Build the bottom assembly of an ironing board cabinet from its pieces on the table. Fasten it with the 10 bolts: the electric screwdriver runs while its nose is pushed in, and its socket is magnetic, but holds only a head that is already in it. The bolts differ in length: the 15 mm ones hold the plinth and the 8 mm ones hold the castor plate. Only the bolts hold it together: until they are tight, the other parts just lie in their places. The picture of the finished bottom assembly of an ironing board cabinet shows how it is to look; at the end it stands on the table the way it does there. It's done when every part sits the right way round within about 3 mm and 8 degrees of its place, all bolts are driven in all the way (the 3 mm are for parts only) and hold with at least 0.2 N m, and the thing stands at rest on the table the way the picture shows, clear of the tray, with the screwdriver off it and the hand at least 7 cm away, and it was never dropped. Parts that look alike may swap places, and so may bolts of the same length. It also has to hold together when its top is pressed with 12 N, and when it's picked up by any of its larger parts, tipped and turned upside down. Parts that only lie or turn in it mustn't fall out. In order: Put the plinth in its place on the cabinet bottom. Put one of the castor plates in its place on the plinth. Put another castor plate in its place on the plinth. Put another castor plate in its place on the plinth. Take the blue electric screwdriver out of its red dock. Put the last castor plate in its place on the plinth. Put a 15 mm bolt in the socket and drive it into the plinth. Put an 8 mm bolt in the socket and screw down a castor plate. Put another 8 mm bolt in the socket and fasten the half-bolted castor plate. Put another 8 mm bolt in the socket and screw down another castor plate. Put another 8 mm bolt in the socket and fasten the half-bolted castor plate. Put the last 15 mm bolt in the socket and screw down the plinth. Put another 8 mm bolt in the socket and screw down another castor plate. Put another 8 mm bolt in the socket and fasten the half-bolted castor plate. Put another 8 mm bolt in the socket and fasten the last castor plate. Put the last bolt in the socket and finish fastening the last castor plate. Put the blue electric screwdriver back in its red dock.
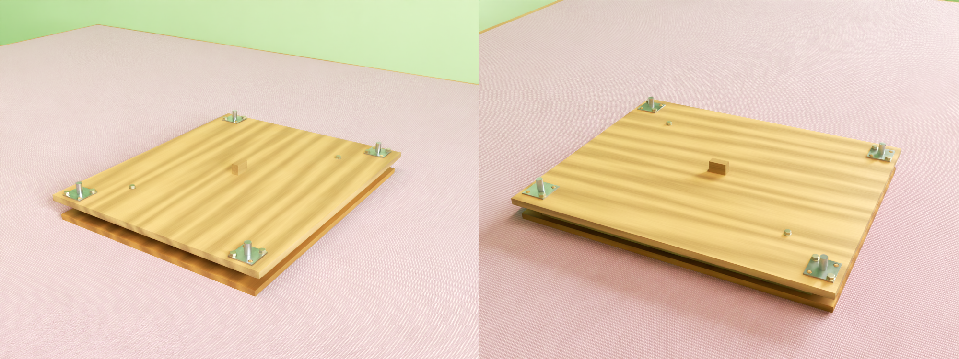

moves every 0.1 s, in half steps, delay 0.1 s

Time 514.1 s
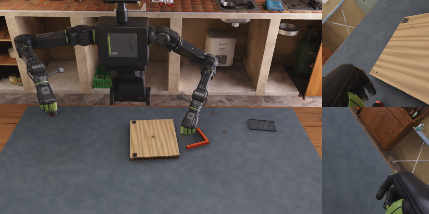C534 R376732577502600498549498413016t517525607i517568608m507544574r490540566l479539559e323682663 L543780595498600496541505591006t518468606i518438608m506457574r490460566l479461560e578716691

L588498547502462499500
L589498546502460499500e502478560
L589498546502460499500
L590500548502460499500
L589500546502460499500
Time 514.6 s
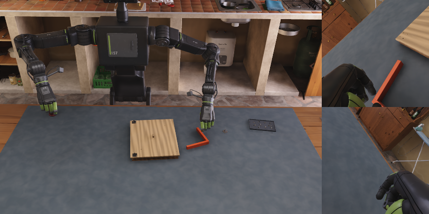C534 R376732577502600498549498413016t517525607i517568608m507544574r490540566l479539559e323682663 L567779607499600496505504600006t518468606i518438608m506457574r490460566l479461560e578711707

L589502546502462499500
L588506547502462499500
L582512546502462499500
L577522542502462499500
L567532536502464499500
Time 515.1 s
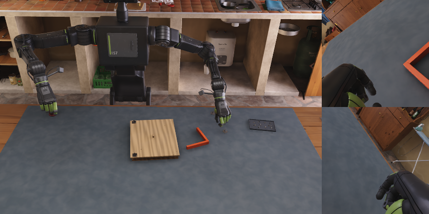C534 R376732577502600498549498413016t517525607i517568608m507544574r490540566l479539559e323682663 L591781619500600497470503595006t518468606i518438608m506457574r490460566l479461560e573716717

L553540529502470499500
L537540522502478499500
L524532513502486499500
L512522509
L505512504499498498500
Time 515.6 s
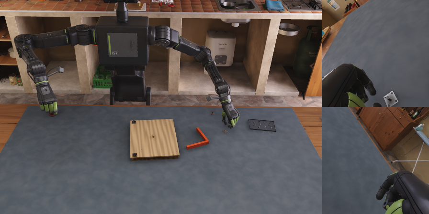C534 R376732577501600498549498413016t517525607i517568608m507544574r490540566l479539559e323682663 L602791625501600498450502587006t518468606i518438608m506457574r490460566l479461560e569722717

L499504503
hold
L498498501500500500500
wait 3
L501498502
hold
hold
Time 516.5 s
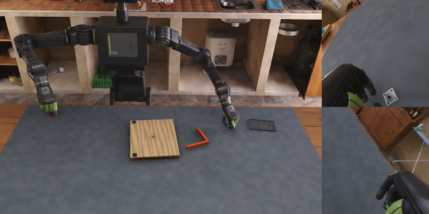C534 R376732577501600498549498413016t517525607i517568608m507544574r490540566l479539559e323682663 L603793625501600498450503586006t518468606i518438608m506457574r490460566l479461560e568723717

hold
hold
hold
L498498501
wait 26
L497498499
L495500496
L491502494t500499500i500501500
L488506491500498500500
L484510489
